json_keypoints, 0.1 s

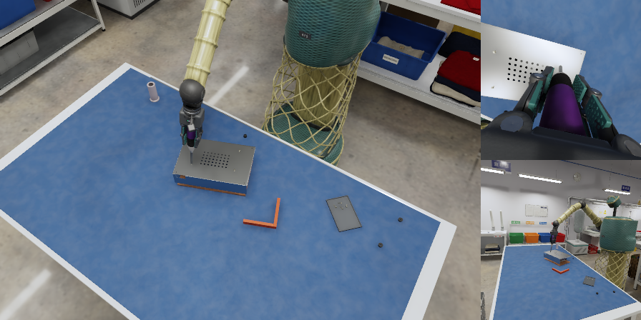R 913 -97 998, 14 -3 -99, 34 -94 8, 35. Base. Camera 1575 585 2132, -49 -33 -81, -56 83 -1
{"arm": {"points": [896.0, -93.2, 1116.7, 903.9, -71.9, 995.8, 922.5, -122.9, 1000.3]}, "base": [0.0, 0.0, 0.000]}

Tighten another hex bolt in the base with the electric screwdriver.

{"arm": {"points": [903.6, -95.4, 1120.0, 909.4, -77.3, 999.4, 924.7, -119.2, 1002.1]}}
